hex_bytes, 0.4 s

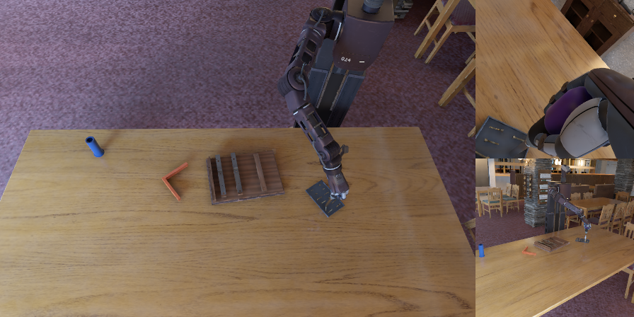R 402 1025 491, 11 99 7, 44 2 -90, 22, tips 14 23 104, 20 56 105, 5 58 105, -8 36 47, -18 35 43. Base. Camera 1180, 1 85 52, 100 -2 0

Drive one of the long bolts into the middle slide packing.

7A68197F284B7EF57EE9F7F18027FF800800800800800800800800800800800800800800800
